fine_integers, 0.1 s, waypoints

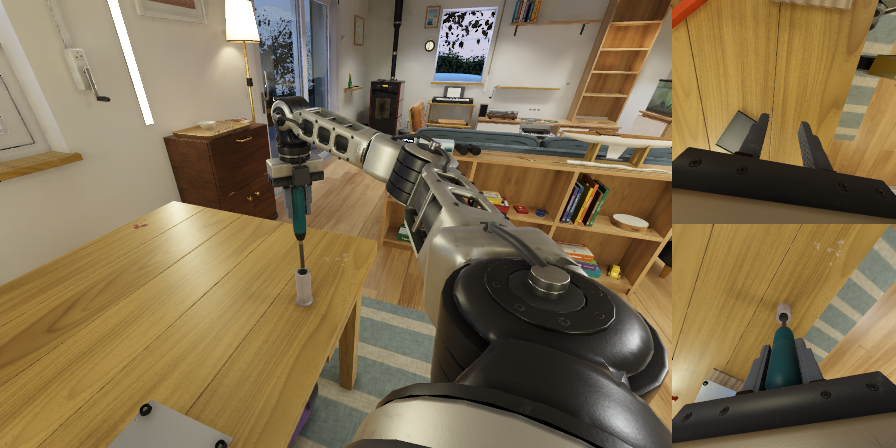R 461 -543 277, 0 0 -100, -56 -83 0, 31. L 370 269 181, 0 0 -100, -100 -5 0, 40. Base. Head -59 29. Camera 86 -78 576, 44 -75 -49, -86 -51 0
46149,-54264,27652,-30010,9261,40,3094,37033,26869,18139,-22735,21620,-27,3983,0,0,0,-10353,5147

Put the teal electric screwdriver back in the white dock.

46344,-54151,26799,-30006,9256,8,2090,37071,26872,18086,-22749,21648,-124,3999,12,10,-3,-10325,5157
